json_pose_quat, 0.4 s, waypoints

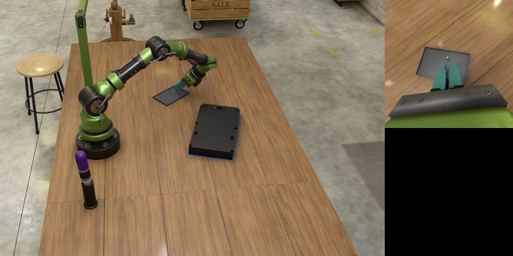R 356 333 806, -58 34 -74, 50 87 1, 10. Camera 143 -1389 1902, 13 78 -61, 99 -14 3
{"arm": {"position": [0.356, 0.333, 0.806], "rotation": [0.345, -0.240, -0.902, -0.095], "gripper": 0.010}}

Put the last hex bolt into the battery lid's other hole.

{"arm": {"position": [0.357, 0.332, 0.802], "rotation": [0.344, -0.242, -0.902, -0.096]}}
